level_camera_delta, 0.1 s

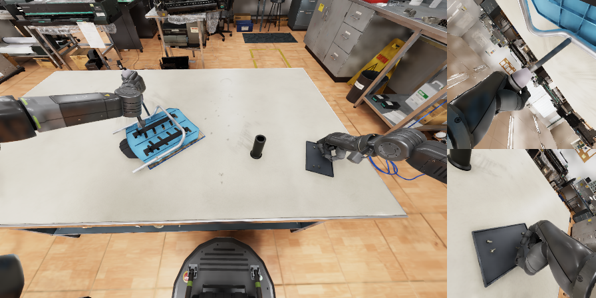R 399 491 335, 4 100 5, -38 -3 92, 0, tips 18 36 107, 18 58 108, 7 44 74, -10 40 66, -21 39 59. L -406 329 574, -86 9 51, -51 -12 -85, 0, tips 36 -63 103, 20 -35 71, 6 -34 70, -9 -30 65, -21 -29 64. Base. Camera 1261, 0 80 60, 100 0 0

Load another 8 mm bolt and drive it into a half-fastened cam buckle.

R495506498500497500500t501500500i500500500m500500499r500500499l500500500 L501500500500500499500t498498499i502490483m500489486r499487489l500488483 B500500500
